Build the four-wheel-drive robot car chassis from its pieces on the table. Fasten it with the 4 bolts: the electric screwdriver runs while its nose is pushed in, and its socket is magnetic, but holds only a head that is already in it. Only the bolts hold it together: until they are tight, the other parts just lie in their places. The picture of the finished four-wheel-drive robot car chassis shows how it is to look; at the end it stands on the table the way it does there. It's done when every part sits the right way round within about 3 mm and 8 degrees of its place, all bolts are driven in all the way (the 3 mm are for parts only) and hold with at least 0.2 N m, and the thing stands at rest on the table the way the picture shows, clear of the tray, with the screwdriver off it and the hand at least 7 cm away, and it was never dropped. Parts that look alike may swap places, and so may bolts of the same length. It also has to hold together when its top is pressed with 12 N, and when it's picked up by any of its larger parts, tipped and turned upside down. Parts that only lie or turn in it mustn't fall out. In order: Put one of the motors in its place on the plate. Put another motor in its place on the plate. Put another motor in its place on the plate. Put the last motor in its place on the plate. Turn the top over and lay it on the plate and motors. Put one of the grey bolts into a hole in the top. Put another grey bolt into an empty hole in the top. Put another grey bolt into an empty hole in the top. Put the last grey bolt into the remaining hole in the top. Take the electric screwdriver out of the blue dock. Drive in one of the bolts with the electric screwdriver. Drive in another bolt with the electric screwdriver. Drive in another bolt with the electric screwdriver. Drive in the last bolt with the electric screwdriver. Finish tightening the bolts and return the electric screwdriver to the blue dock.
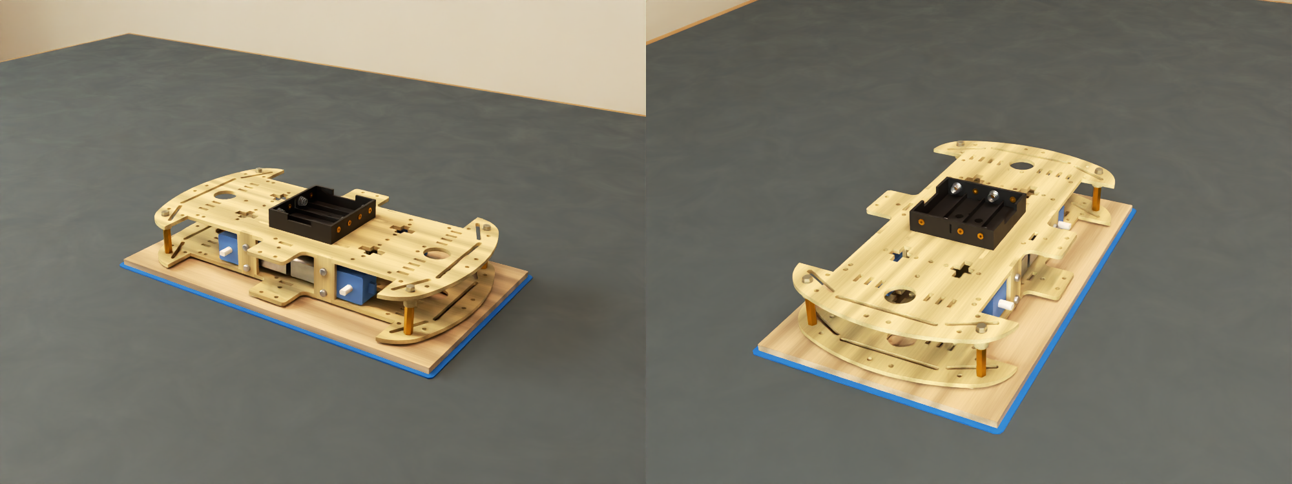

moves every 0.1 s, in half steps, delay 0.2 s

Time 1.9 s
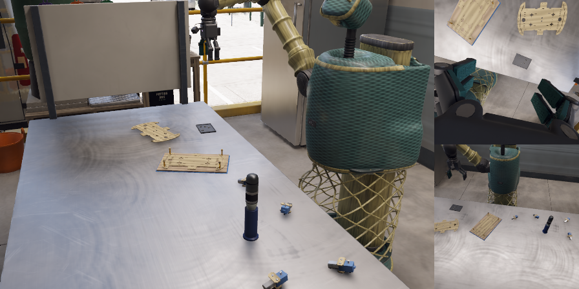C523 R492588713500600500466500594112e562528811

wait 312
R503506490e490504497
R506516473502498500500e469512492
R508528451504496498500e445522484
R509538433506496498500e420534474
R510546421506494498500e418526456
R513552413504492496500
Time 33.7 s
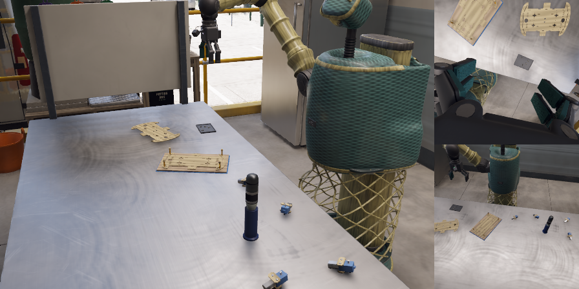C523 R493591708500600502465499594112e556530809

R520552406504492496500e455482419
R524552404504492496500
R520554404504490496500e458484407
R516552406504490496500
R518552406502490494500e456496407
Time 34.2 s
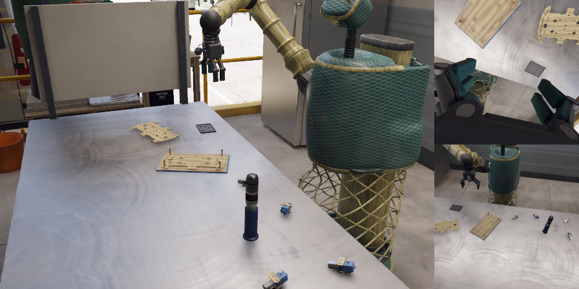C523 R497605684503600508459494591112e540530791

R520554406500488494500
R521558410499488492460e456508407
R519556410499488492460
R516554406499488492460e458520407
R516552406499488492460
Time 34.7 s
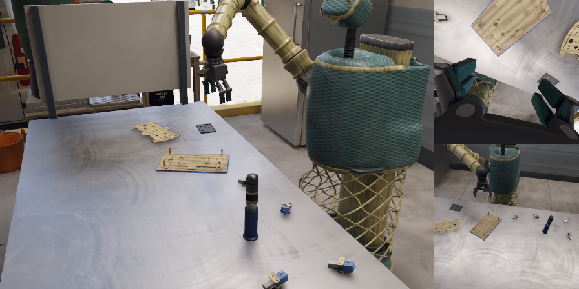C523 R502620660508599511449494586111e528529764

R514552407499488490465e462532407
R516554404497488490500
R516556404497490488500e462544407
R516554404497488488500
R516554406495488488500e469554412
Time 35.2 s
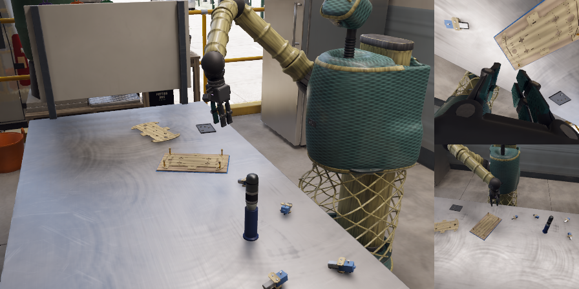C523 R507634635516598513439499580034e518536738

R521552408495488486500
R521552408495488486500e473562418
R517554408495490486500
R515554411493490485500
R515552414493490485500e480572427
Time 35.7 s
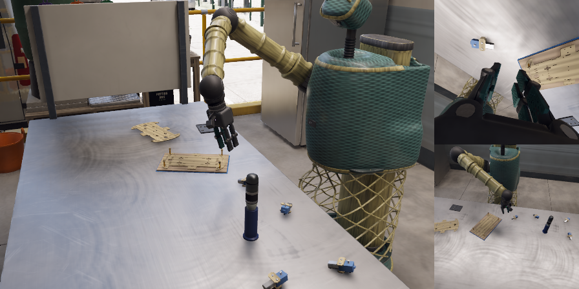C523 R512649609526596513431509572035e509551714

R514546423493492487500
R513538435495494488500
R510530455495496492500
R508528479
R504520498498500500500
